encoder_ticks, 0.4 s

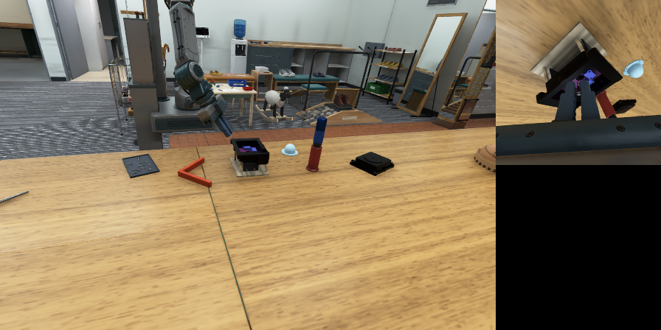R joints 101 30 8 109 44 45 -85, 139 -504 130, 54 -12 -83, 59 76 28, 6. Torso joints 454. Base. Camera -70 -1334 458, 29 83 -47, 95 -30 6
3201,2389,2138,3292,2551,2561,1076,6,454,0,0,2048

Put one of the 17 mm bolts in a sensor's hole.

3203,2410,2253,3333,2668,2380,848,4,454,0,0,2048
